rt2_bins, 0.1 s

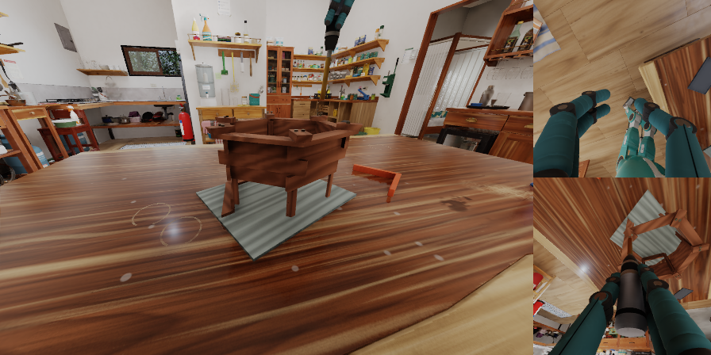R 413 -500 384, 32 13 -94, -59 80 -9, 18, tips 0 -8 154, 12 30 158, -12 25 157. L 419 524 291, 0 0 -100, 55 -83 0, 33, tips 0 26 146, 12 -24 147, -12 -24 146. Base. Head -44 25. Camera 169 -64 232, 65 -63 -42, -69 -72 0

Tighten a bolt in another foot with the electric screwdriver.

0 128 128 122 128 128 128 248 128 128 128 128 128 128 128 128 128 128 128 128 128 128 128 188 128 128 128 128 128 128 128 128 128 128 128 128 128 128
